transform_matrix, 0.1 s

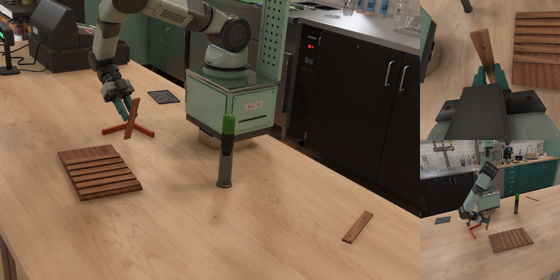R 322 -110 113, -9 75 -66, 99 12 0, 23. Camera 1018 1282 736, -54 -73 -41, -82 57 6
matrix: -0.080 0.993 -0.085 0.322 0.655 0.117 0.746 -0.110 0.751 0.004 -0.660 0.113; gripper: 0.023

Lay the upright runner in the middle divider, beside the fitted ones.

matrix: -0.201 0.962 -0.182 0.320 0.696 0.271 0.665 -0.102 0.690 0.007 -0.724 0.112; gripper: 0.010
